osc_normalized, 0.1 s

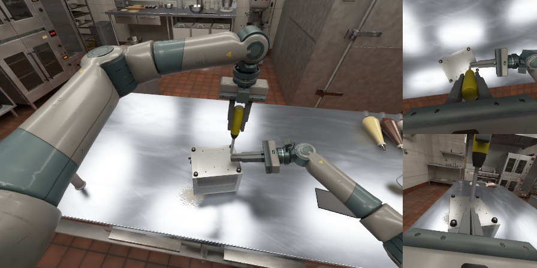R 598 -50 181, 0 97 -25, 100 0 0, 2. L 597 -37 350, 0 0 -100, 0 -100 0, 32. Camera 138 11 740, 71 11 -69, 15 -99 0

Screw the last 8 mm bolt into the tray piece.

[0.000, 0.000, 0.000, 0.000, 0.000, 0.000, 1.00, 0.001, -0.001, -0.012, 0.000, 0.000, 0.000, 0.65]
